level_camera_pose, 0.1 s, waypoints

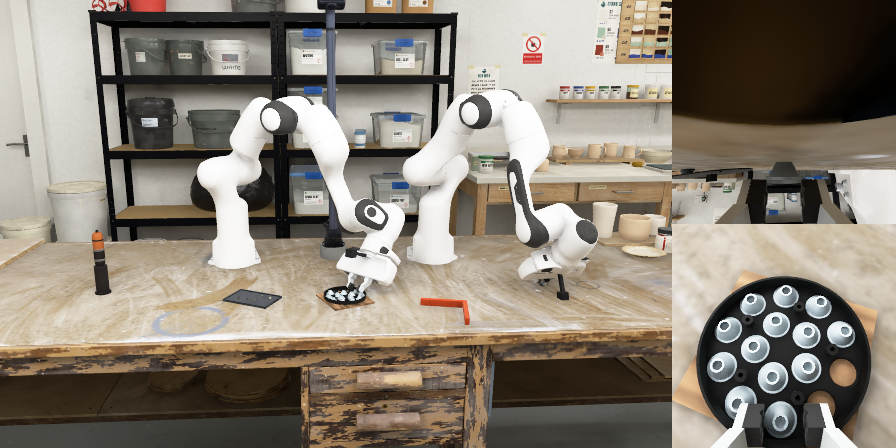R 60 591 1613, -47 73 -50, -73 1 69, 25. L 656 595 1692, -14 73 67, -98 0 -20, 22. Camera 618, 0 24 97, 100 0 0
R515648653453573450427501569025 L664649673486573567402500480022

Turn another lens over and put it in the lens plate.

R515647653453573451428500569025 L663643673486573566402499480017
